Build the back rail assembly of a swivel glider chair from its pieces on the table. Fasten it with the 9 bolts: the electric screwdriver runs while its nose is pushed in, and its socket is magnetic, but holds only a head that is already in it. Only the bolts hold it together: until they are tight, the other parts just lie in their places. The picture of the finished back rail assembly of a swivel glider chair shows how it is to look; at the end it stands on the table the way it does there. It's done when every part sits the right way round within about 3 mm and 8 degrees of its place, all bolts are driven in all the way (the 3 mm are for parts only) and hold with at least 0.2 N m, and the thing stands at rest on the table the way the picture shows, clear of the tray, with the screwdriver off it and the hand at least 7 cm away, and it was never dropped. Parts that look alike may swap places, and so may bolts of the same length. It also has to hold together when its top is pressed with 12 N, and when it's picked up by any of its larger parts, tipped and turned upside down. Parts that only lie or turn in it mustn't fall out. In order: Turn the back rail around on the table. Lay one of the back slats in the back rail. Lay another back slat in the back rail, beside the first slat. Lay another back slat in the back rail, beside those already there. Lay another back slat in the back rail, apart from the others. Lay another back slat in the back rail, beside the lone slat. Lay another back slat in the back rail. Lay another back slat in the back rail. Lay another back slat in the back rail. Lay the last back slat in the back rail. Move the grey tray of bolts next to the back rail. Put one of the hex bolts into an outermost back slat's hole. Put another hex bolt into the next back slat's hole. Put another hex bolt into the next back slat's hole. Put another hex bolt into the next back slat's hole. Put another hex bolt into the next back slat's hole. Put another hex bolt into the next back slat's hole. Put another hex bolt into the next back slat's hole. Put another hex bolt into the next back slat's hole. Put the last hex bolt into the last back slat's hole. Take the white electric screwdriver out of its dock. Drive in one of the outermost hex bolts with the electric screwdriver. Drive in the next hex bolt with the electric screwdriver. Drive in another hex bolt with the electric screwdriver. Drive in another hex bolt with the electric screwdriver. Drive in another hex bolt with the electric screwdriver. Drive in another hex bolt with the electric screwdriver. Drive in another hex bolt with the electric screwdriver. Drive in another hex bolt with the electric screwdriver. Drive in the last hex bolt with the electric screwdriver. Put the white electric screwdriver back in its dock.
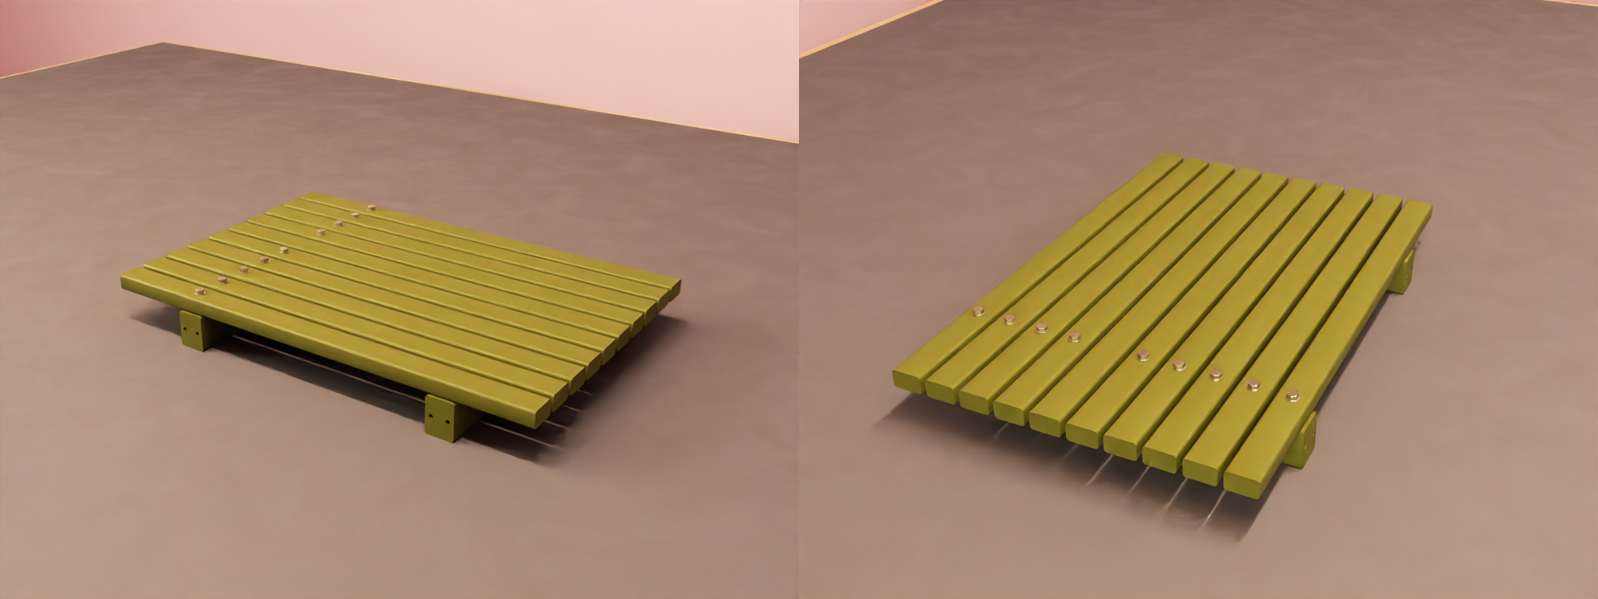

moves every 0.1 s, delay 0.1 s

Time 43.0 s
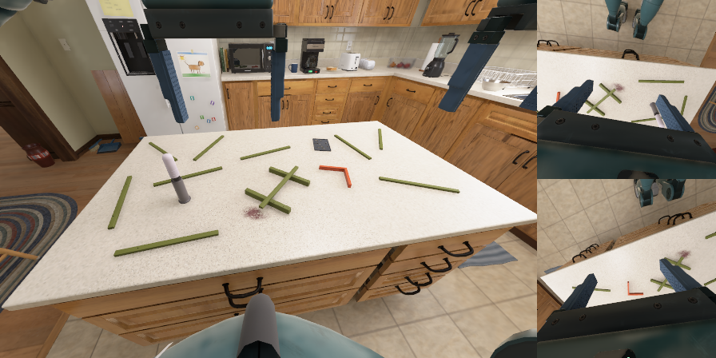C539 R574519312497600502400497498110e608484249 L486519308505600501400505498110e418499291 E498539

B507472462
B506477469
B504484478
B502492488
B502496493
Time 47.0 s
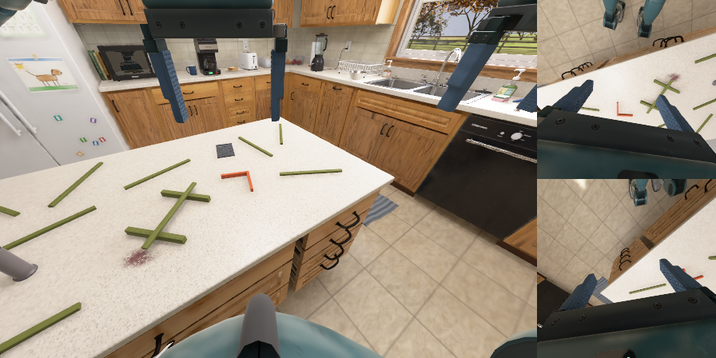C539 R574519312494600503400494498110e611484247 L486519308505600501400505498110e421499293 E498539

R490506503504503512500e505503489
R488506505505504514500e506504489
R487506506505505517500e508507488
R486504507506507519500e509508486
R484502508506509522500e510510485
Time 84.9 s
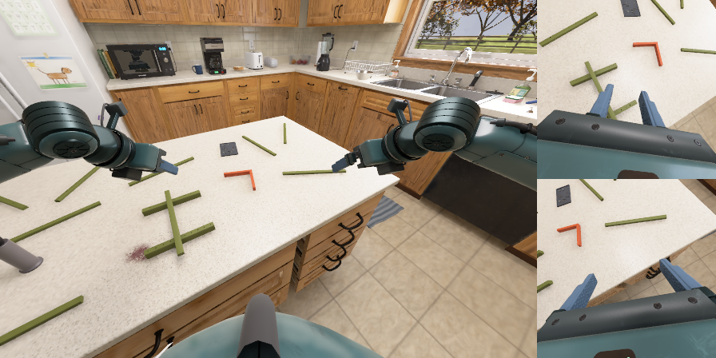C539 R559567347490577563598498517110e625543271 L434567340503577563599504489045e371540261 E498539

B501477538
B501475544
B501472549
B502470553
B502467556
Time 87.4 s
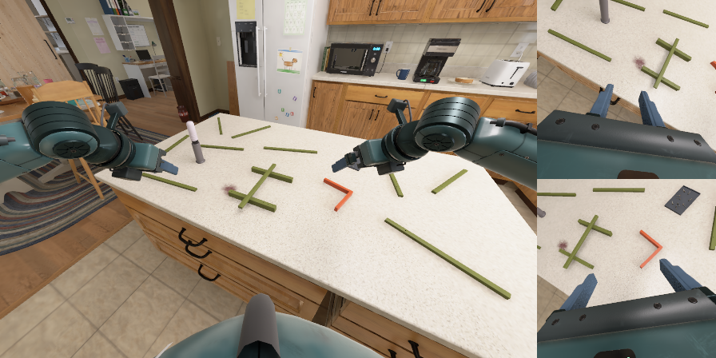C539 R559567347490577563598498517110e625543271 L434567340503577563599504489045e371540261 E498539

B500495507
hold
hold
hold
hold
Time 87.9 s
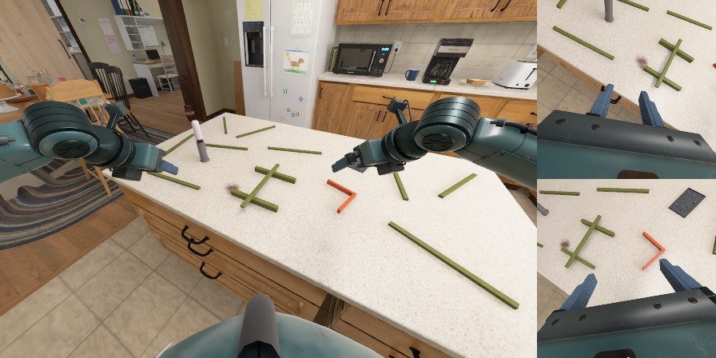C539 R559567347490577563598498518110e625543271 L434567340503577563599504489045e371540261 E498539

hold
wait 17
R502501501
R507503502501501501500
R514508504502502501479
R522513507503504502500
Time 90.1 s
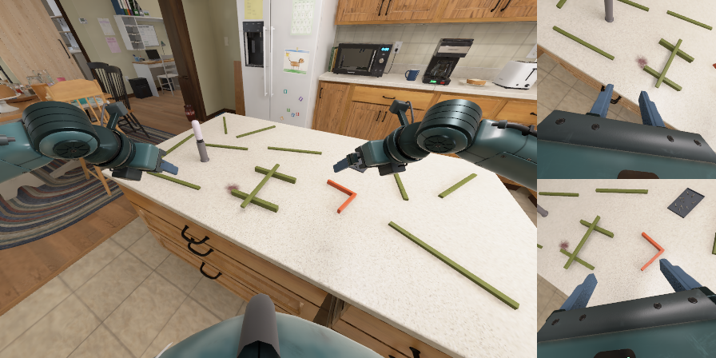C539 R561567348490577564599499516110e625543270 L434567340503577563599504489045e371540261 E498539

R529518509503505503460
R536521512504506504466
R541523513504507504460
R542523514505507504462
R542523514505507504500
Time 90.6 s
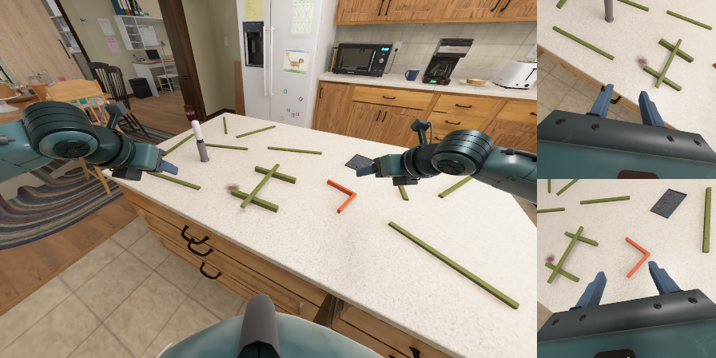C539 R579578353493572569600504506070e630544258 L434567340503577563599504489045e371540261 E498539

R542523513505507504500
R541523513504507503500
R540523513504508501500
R541524513503508499500
R542525513502508498500
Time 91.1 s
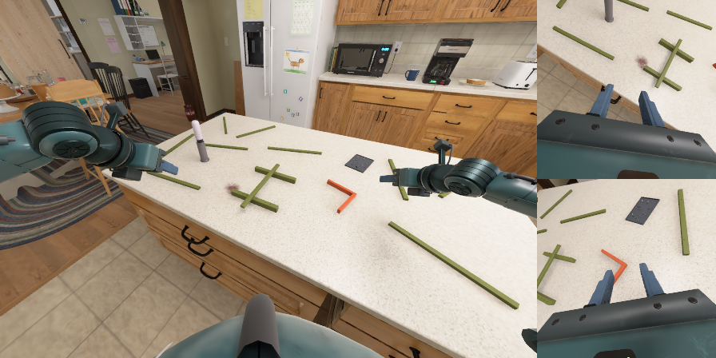C539 R601591360499566575599509493045e632544250 L434567340503577563599504489045e371540261 E498539

R543525513502509497500
R543524513501509496500
R543525513501509496500
R542524513501509496500
R539522511501509496500
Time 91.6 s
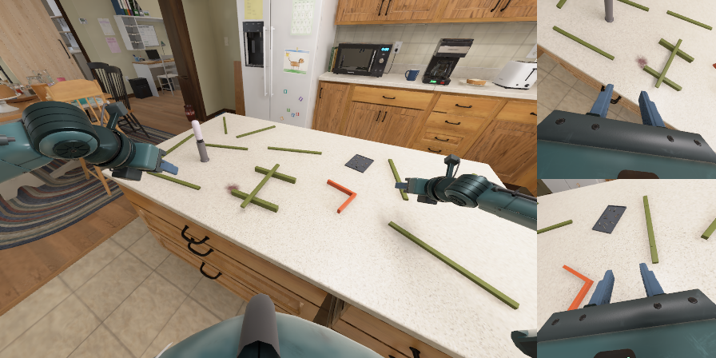C539 R625604367515563576597503478045e631548253 L434567340503577563599504489045e371540261 E498539

R535519510501508496500
R528515508501506497500
R519510505501504498500
R510506502500502499500
R504503501
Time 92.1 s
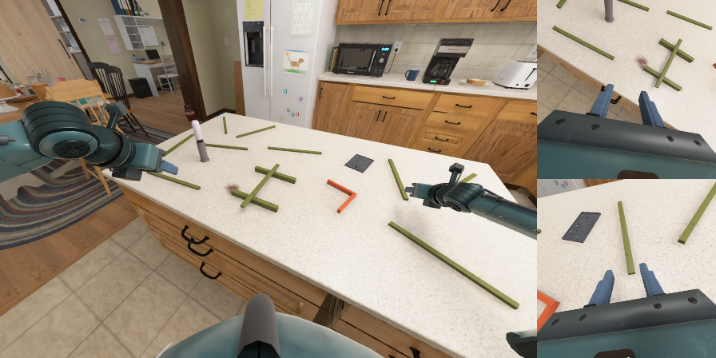C539 R640612371527561574595499467045e629553258 L434567340503577563599504489045e371540261 E498539

hold
hold
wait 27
R500501502500500500503
R502503506
R504506512500500500490
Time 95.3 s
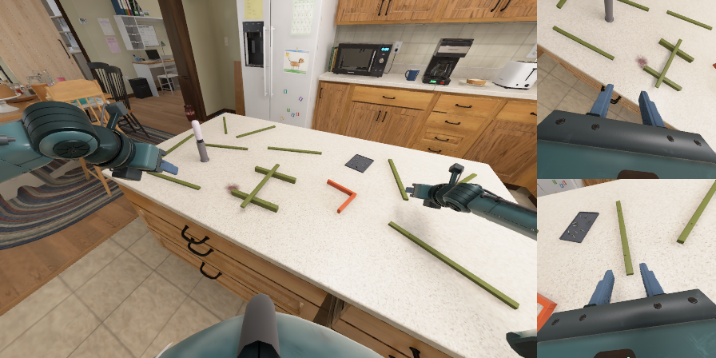C539 R640613372527561574594499467048e629554259 L434567340503577563599504489045e371540261 E498539

R506510520e490507521
R508513526501501500488
R509515529
R508516527500500500500
R506514522
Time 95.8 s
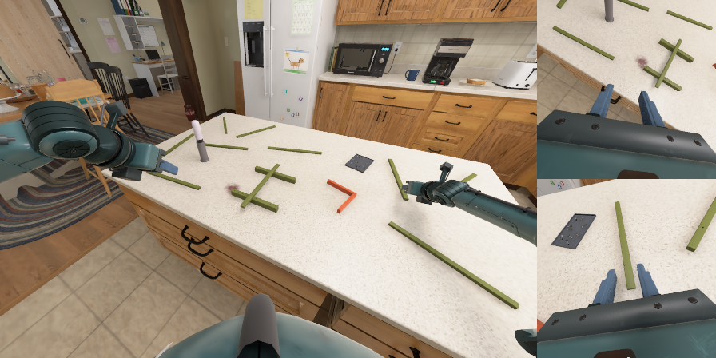C539 R644618382527561574594499467036e622558270 L434567340503577563599504489045e371540261 E498539

R505512515
R503512509
R501511504
R501510502
R501507501
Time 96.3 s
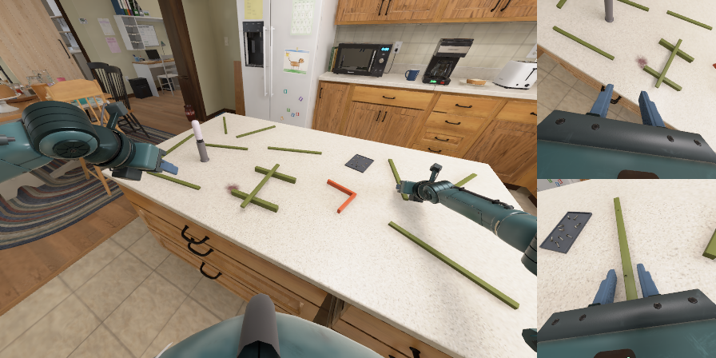C539 R645625390527561574594499467036e614562280 L434567340503577563599504489045e371540261 E498539

hold
hold
hold
R501500500500500500478
hold
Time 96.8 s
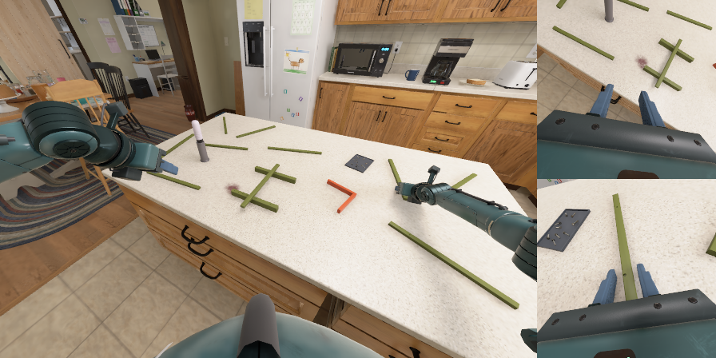C539 R646627390527561574594499467036e613563281 L434567340503577563599504489045e371540261 E498539

R500500501
hold
hold
hold
R500500500500500500491
R500500500500500500491
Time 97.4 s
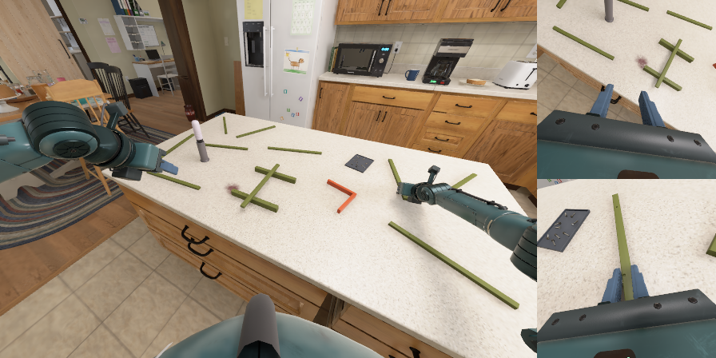C539 R646627390527561574594499467017e612563282 L434567340503577563599504489045e371540261 E498539

R500500500500500500491
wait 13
R500497500
R500493500
R500486500
R500479500
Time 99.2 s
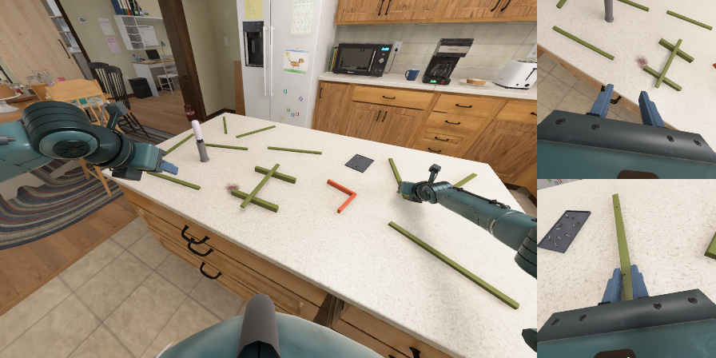C539 R646625390527562574594499467017e613563281 L434567340503577563599504489045e371540261 E498539

R500469499
R500461499
R496457498
R489459496500498501500
R479464490500496501500
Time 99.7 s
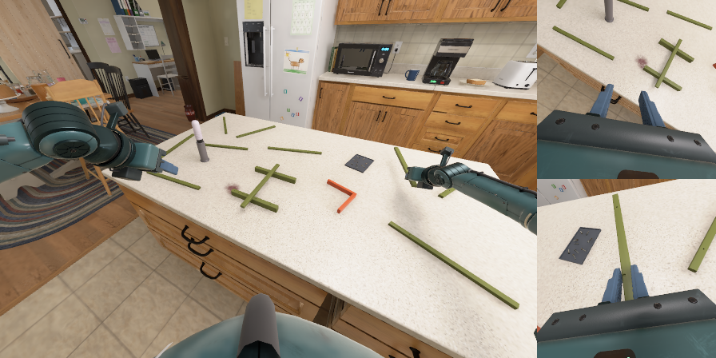C539 R644607389527562574594499467017e620555276 L434567340503577563599504489045e371540261 E498539

R470470485500494502500
R462476482499492503500
R457481480498491503500
R455484479498490503500
R454483479499490504500
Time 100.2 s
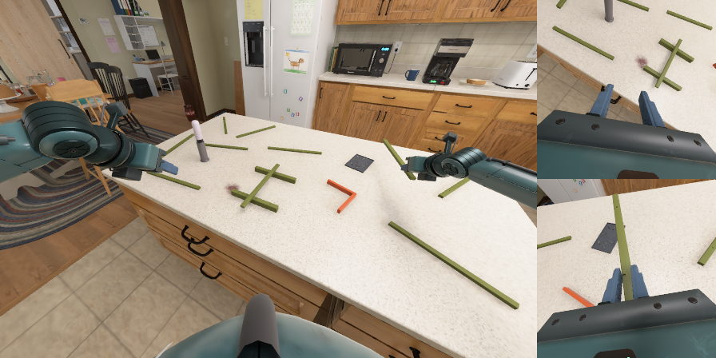C539 R626593381515564576598502479017e627548265 L434567340503577563599504489045e371540261 E498539

R454482479499490504500
R454482478499490503500
R454483477499491502500
R453482477500492501500
R454482478502493500500
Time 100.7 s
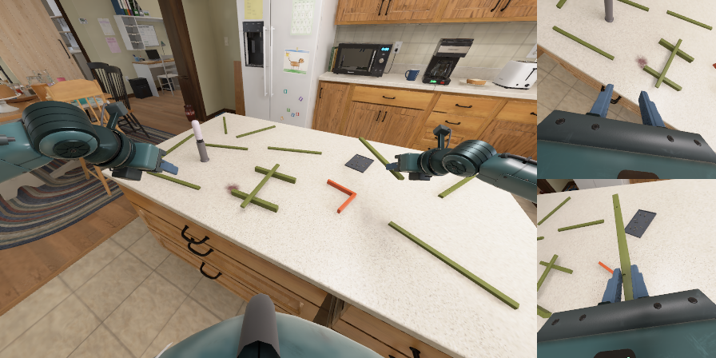C539 R602583369499565576600506496017e630544257 L434567340503577563599504489045e371540261 E498539

R455482479504493499500
R456481479504493499500
R456481479504494498500e500495502
R456482479505494498500
R455483479505494498500
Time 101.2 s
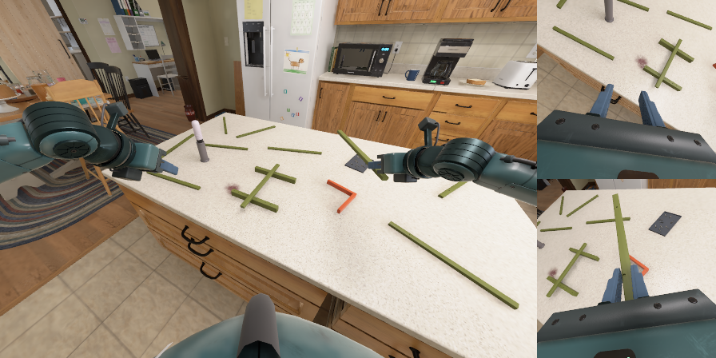C539 R578573358492560579600503508017e631543255 L434567340503577563599504489045e371540261 E498539

R460485481504495498500
R467486485503495498500
R476489488503496499500
R484492492
R492496496501499500500
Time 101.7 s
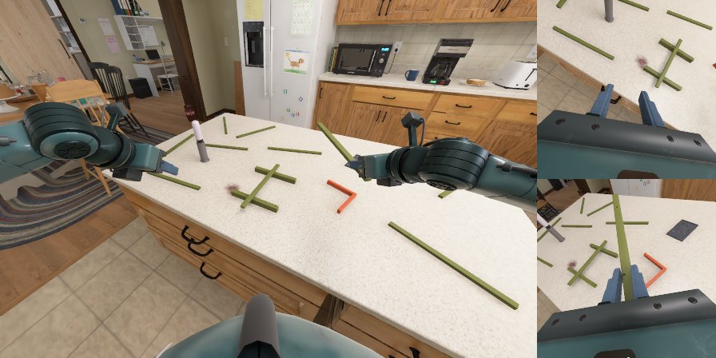C539 R560566349487555582599499516017e629543261 L434567340503577563599504489045e371540261 E498539

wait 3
R500500500
hold
B501502498
B502506494
B502511490
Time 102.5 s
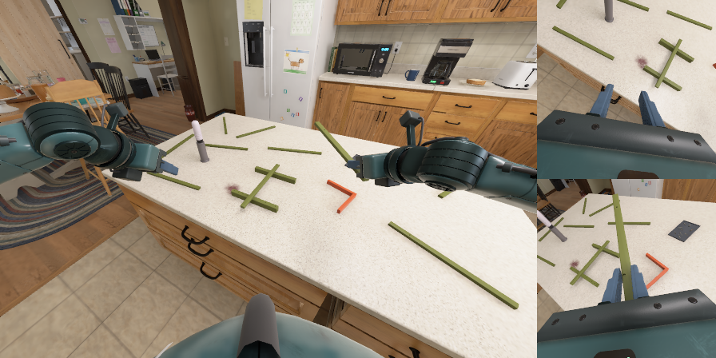C539 R559565349486555582599499517017e629543262 L434567340503577563599505489045e371540261 E498539

B503515486
B505518483
B506521479
B507525476
B507528473
